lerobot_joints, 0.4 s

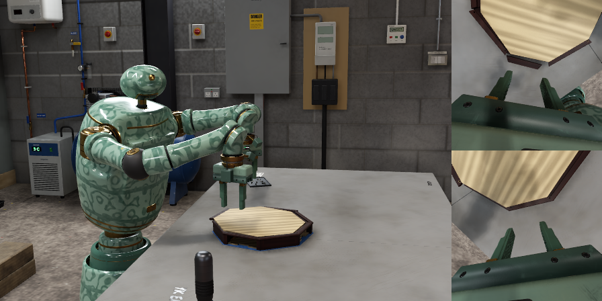R joints 100 31 -67 70 129 -136 -2, 644 -236 904, 0 0 -100, 100 0 0, 50. L joints 116 19 -90 90 136 -114 63, 542 53 917, 0 0 -100, -72 -69 0, 56. Torso joints 179. Base. Camera 1374 -1616 1373, -47 86 -19, 88 47 -2
{"right_j1.pos": 100.1, "right_j2.pos": 30.5, "right_j3.pos": -66.6, "right_j4.pos": 69.9, "right_j5.pos": 128.6, "right_j6.pos": -136.3, "right_j7.pos": -2.0, "right_grip.pos": 45, "left_j1.pos": 115.7, "left_j2.pos": 18.9, "left_j3.pos": -89.7, "left_j4.pos": 89.8, "left_j5.pos": 136.5, "left_j6.pos": -114.5, "left_j7.pos": 62.9, "left_grip.pos": 51, "t1.pos": 178.8, "forward.pos": 0.0, "left.pos": 0.0, "turn_left.pos": 0.0}

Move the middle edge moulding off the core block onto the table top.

{"right_j1.pos": 100.7, "right_j2.pos": 39.8, "right_j3.pos": -69.2, "right_j4.pos": 85.1, "right_j5.pos": 134.7, "right_j6.pos": -135.8, "right_j7.pos": 4.9, "right_grip.pos": 45, "left_j1.pos": 114.6, "left_j2.pos": 17.0, "left_j3.pos": -88.6, "left_j4.pos": 91.0, "left_j5.pos": 134.9, "left_j6.pos": -118.0, "left_j7.pos": 53.5, "left_grip.pos": 49, "t1.pos": 178.8, "forward.pos": -0.1, "left.pos": -0.2, "turn_left.pos": 0.0}
